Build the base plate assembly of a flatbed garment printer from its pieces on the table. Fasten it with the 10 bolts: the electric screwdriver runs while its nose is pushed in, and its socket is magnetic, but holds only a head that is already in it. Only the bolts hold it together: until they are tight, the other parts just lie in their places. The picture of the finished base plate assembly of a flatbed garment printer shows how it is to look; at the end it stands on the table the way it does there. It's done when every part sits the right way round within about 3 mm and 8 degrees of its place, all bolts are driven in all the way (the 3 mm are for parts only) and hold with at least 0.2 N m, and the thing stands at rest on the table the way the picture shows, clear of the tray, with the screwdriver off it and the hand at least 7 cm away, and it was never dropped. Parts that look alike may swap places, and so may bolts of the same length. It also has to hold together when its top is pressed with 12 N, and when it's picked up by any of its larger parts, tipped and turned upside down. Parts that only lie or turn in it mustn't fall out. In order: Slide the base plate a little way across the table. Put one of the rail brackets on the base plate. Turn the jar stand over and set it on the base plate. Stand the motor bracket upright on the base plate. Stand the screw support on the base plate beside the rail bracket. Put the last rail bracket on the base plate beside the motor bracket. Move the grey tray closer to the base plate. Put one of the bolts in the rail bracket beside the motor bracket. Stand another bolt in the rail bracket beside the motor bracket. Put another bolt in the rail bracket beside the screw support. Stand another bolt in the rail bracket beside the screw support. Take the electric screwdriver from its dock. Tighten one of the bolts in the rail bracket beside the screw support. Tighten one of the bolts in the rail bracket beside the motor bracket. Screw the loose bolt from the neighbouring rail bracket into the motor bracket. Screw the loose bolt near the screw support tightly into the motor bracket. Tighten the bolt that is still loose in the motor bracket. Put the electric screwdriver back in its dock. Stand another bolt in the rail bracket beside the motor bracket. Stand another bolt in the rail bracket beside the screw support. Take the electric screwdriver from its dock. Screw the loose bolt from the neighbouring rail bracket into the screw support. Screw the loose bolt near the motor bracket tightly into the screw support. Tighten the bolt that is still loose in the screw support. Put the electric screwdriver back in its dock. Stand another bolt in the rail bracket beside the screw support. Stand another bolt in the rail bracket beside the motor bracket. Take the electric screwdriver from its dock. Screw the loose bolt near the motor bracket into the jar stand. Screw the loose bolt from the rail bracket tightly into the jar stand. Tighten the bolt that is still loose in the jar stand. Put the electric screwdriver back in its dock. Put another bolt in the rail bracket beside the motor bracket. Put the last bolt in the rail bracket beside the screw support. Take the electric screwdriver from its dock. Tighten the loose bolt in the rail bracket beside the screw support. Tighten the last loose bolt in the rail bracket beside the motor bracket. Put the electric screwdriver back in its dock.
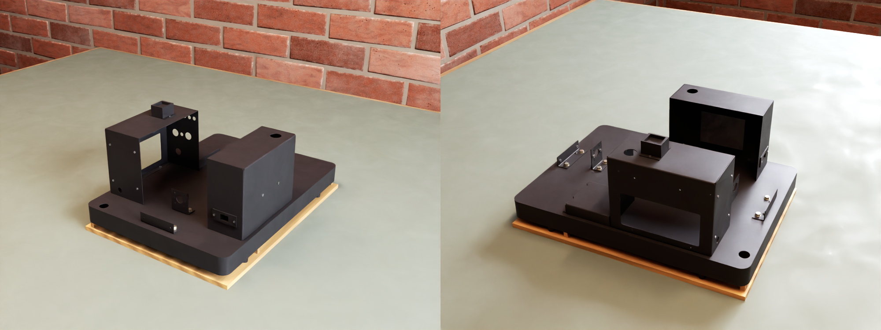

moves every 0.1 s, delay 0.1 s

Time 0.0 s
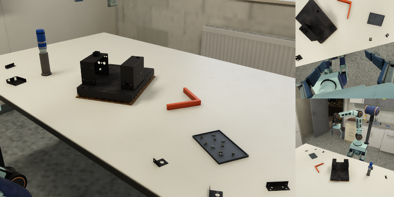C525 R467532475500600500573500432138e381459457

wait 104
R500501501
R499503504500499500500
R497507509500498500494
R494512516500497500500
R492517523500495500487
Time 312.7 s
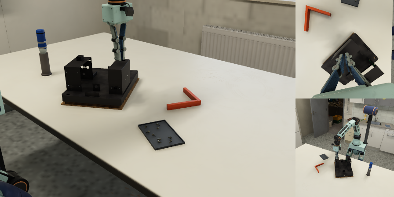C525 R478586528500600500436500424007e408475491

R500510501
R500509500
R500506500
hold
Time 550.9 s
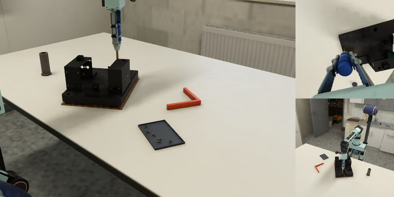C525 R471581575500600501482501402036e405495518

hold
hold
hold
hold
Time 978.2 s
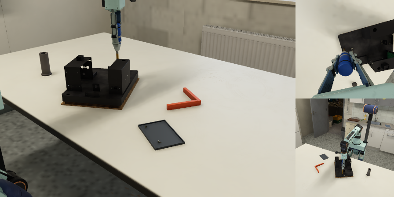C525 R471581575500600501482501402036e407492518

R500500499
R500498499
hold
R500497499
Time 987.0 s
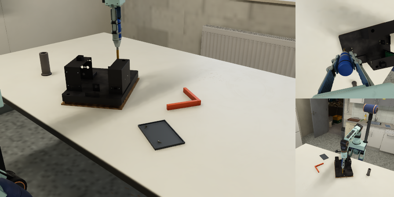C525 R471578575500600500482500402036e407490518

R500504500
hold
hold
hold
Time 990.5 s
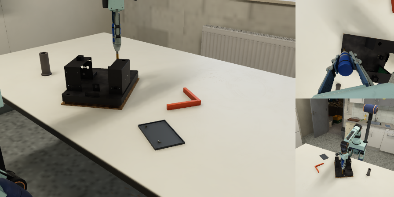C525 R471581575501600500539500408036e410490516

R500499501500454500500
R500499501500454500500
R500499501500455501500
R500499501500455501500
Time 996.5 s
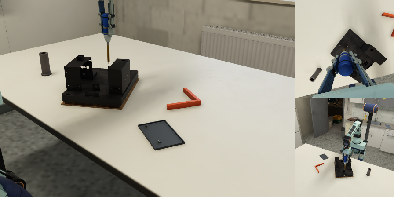C525 R462570568500600500554500416036e403476508

R495499492500537500500
R494499492500537500500
R494499492500535500500
R495499493500530500500
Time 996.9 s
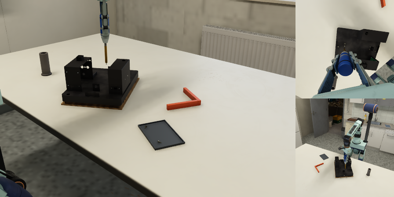C525 R460570564500600500503500400036e398474508

R496499494500524500500
R497499496499515500500
R498499498500508500500
R500499499500504500500
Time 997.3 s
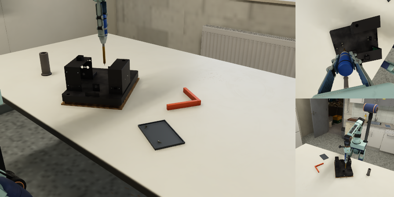C525 R459570563500600500482500402036e396473508

hold
hold
hold
hold
hold
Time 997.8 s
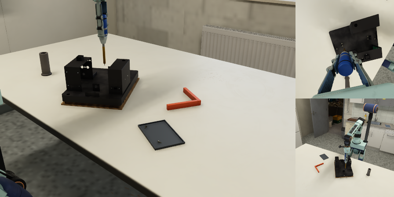C525 R459570563500600500482500402036e396473508

hold
hold
hold
hold
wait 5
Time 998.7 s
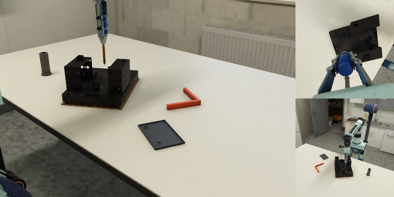C525 R459570563500600500482500402036e396473508

hold
hold
hold
hold
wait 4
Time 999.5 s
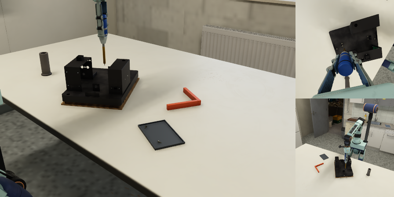C525 R459570563500600500482500402036e396473508

hold
hold
hold
hold
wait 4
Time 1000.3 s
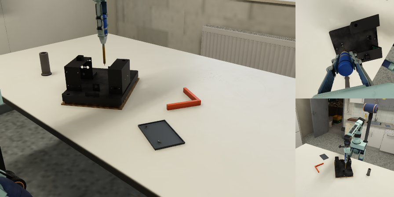C525 R459570563500600500482500402036e396473508

hold
hold
hold
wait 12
R498499501
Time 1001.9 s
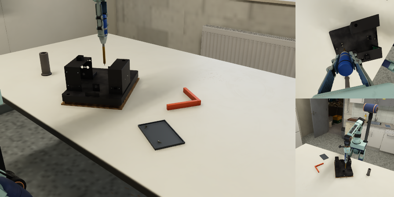C525 R459570563500600500482500402036e396473508

R494500501
R487500502
R479500504
R474500505
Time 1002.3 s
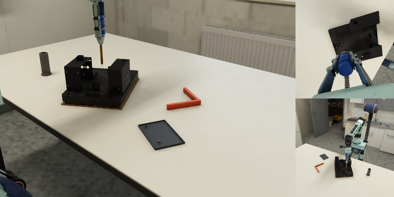C525 R452571564500600500482500402036e393471507

R471502505
R472504504
R476507504
R483510502
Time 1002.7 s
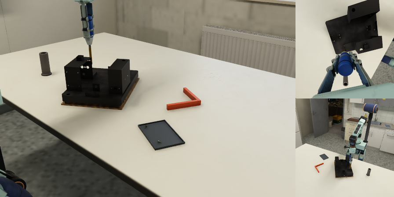C525 R442573566501600500482500402036e387469506

R491512502
R496513500
R499511500
R500507499
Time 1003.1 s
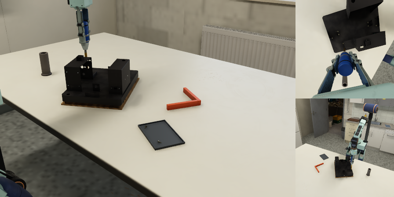C525 R439579566500600500482500402036e387470507

R500503499
hold
hold
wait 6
R500501500
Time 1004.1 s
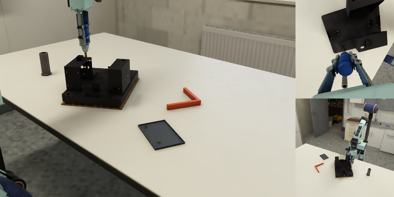C525 R439580566500600500482500402036e387470508

R500503500e497503502
hold
hold
hold
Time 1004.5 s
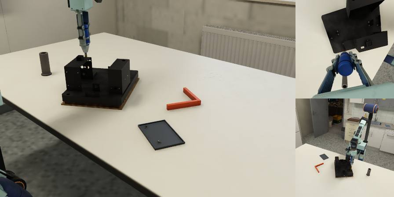C525 R439580566500600500482500402036e386471508

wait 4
R500499500
R500497500
R500496499
hold
R500499499
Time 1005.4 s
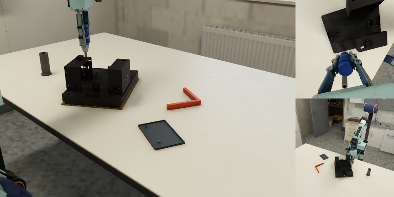C525 R439579566500600500482500402036e386471508

R500500500
R500501500
R500501500
hold
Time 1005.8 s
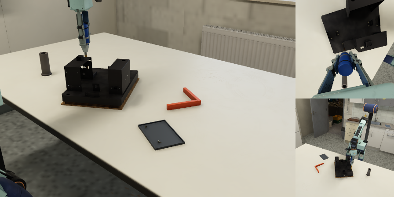C525 R439580566500600500482500402036e386471508

hold
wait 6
R500500501
hold
hold
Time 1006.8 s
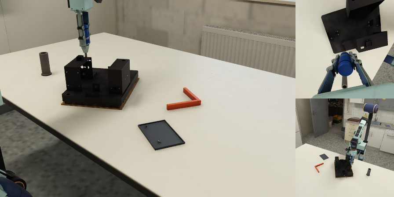C525 R439581566500600500482500402036e386471508

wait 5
R499500500
R499502500
R500502500e499504499
hold
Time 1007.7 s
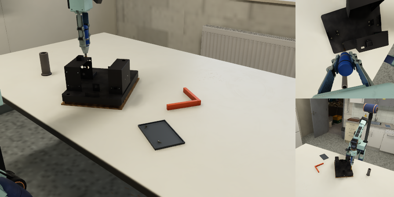C525 R439581566500600500482500402036e386472508

hold
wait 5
R500498500
R500497500
hold
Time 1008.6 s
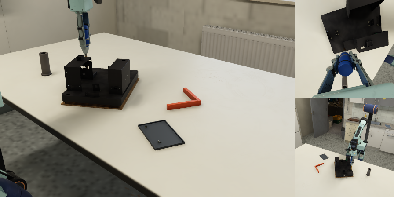C525 R439581566500600500482500402036e386472508

hold
hold
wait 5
R500501500
R500503500
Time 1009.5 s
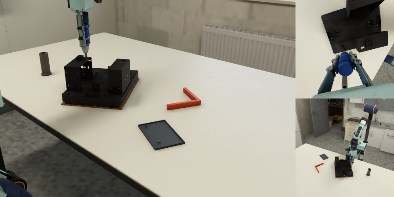C525 R439581566500600500482500402036e386472508

hold
hold
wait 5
R500500500
R500498500
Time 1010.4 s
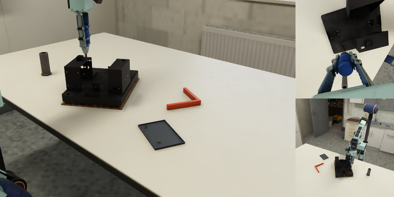C525 R439581566500600500482500402036e386472508

R500496500
hold
hold
hold
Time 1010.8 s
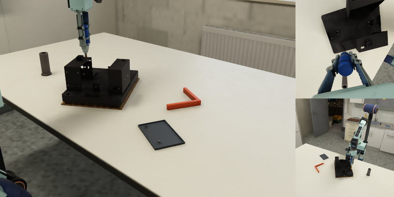C525 R439580566500600500482500402036e386472508

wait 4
R499500500
R499502500
R500503500
hold
hold
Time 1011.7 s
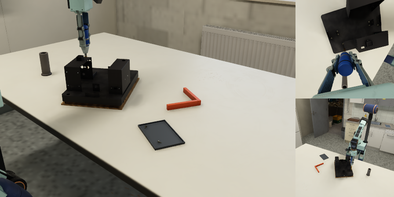C525 R439581566500600500482500402036e386472508

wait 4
R500501500
R500500500
R500498500
R500497500
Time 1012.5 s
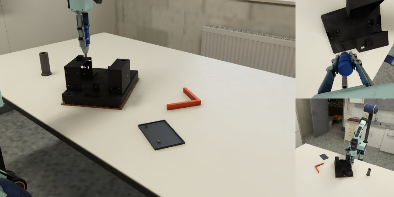C525 R439581566500600500482500402036e386472508

hold
hold
hold
hold
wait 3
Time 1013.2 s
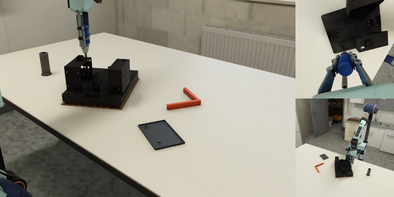C525 R439581566500600500482500402036e386472508

R500498499
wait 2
R501499500
hold
R500499500
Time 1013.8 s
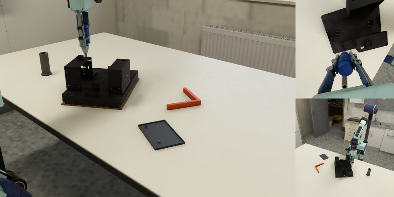C525 R439581566500600500482500402036e386472508

hold
hold
hold
R499499500
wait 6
R500500500
hold
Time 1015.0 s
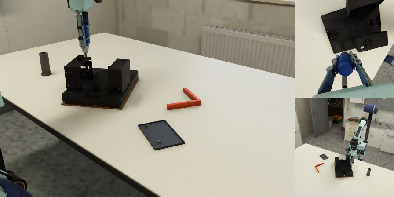C525 R439581566500600500482500402036e386472508

R501500500
hold
hold
hold
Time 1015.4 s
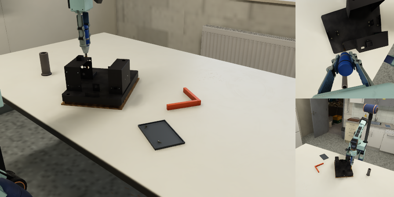C525 R439581566500600500482500402036e386472508

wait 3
R499500500
R499502500
R500502500
hold
hold
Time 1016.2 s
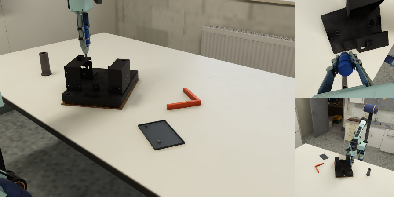C525 R439581566500600500482500402036e386472508

hold
hold
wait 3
R500502500
R500503500
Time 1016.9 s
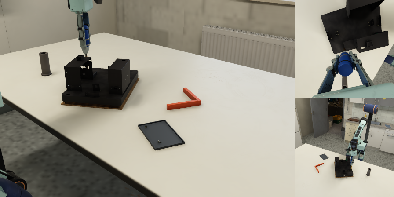C525 R439581566500600500482500402036e386472508

R500504500
R500504499
hold
hold
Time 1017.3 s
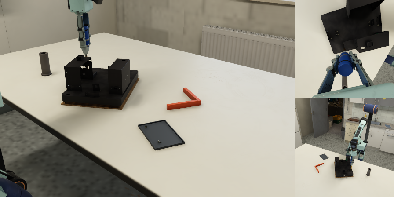C525 R439582566500600500482501402036e386472508

hold
hold
hold
hold
